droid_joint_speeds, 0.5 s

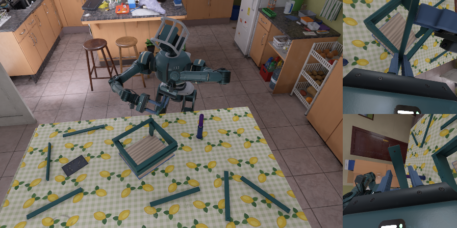R joints 85 22 -67 73 -48 52 9, 549 75 369, 1 97 -26, 49 -23 -84, 44. L joints 123 40 -97 115 -87 71 82, 465 81 327, 49 -23 -84, 0 -97 26, 10. Torso joints 332. Base. Camera 1456 482 1283, -68 -24 -70, -31 95 -2

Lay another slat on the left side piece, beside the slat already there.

[0.00, -0.03, -0.01, -0.02, -0.01, -0.01, -0.01, 0.60, 0.00, 0.00, 0.00, 0.00, 0.00, 0.00, 0.00, 1.00, 0.000, 0.000, 0.000, 0.000]
